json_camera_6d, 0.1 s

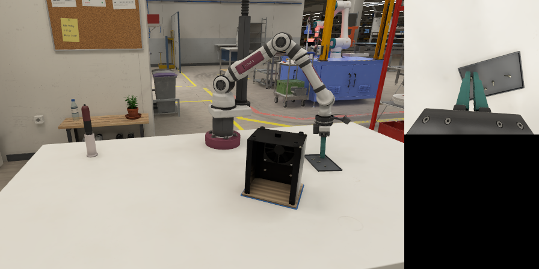R 511 85 1168, 10 94 34, -33 35 -88, 6. Camera 497, -1 -94 -34
{"arm": {"position": [0.511, 0.085, 1.168], "rotation": [0.939, 0.027, -0.343, -0.330, 0.353, -0.875], "gripper": 0.006}}

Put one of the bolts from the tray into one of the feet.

{"arm": {"position": [0.511, 0.082, 1.167], "rotation": [0.939, 0.027, -0.343, -0.330, 0.353, -0.875], "gripper": 0.000}}
